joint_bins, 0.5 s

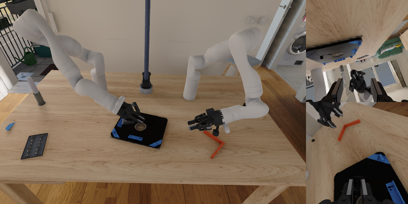R joints -22 50 -48 115 -47 23 82, 450 -22 145, 0 79 -62, 75 -41 -52, 12. L joints -13 52 20 103 -66 92 1, 488 253 151, 3 -92 -39, 95 -10 30, 46. Camera 1072 28 783, -77 2 -64, 0 100 4

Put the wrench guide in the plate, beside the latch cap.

231 76 209 117 171 143 41 0 118 116 165 124 163 123 96 137
